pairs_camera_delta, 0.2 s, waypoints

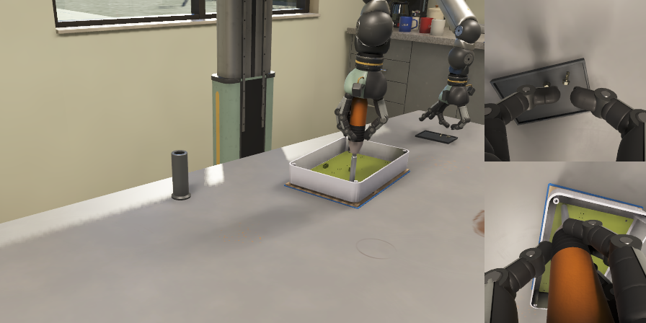R 268 -68 1147, -5 92 38, -93 -19 32, 29, tips 0 -20 144, 23 7 146, 0 27 146, -23 6 147. L 690 -110 1658, 0 94 35, 48 31 -82, 9, tips 0 14 129, 23 -102 129, 0 -12 131, -23 -103 129. Base. Camera 514, 1 -94 -35

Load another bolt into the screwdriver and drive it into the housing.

R: position x=-1 y=+5 z=+3 rotation rx=+0.5 ry=+0.0 rz=+0.0 grip=-15 thumb thumb_x=+0 thumb_y=+25 thumb_z=-12 index index_x=+0 index_y=-13 index_z=-6 middle middle_x=+0 middle_y=-21 middle_z=-7 ring ring_x=+0 ring_y=-8 ring_z=-3 | L: position x=+0 y=+0 z=+0 rotation rx=-0.4 ry=-0.4 rz=+0.1 grip=+1 index index_x=+0 index_y=+1 index_z=+1 middle middle_x=+0 middle_y=+0 middle_z=+0 ring ring_x=+0 ring_y=+0 ring_z=+0 | base forward=+0 left=+1 turn_left=+0.0
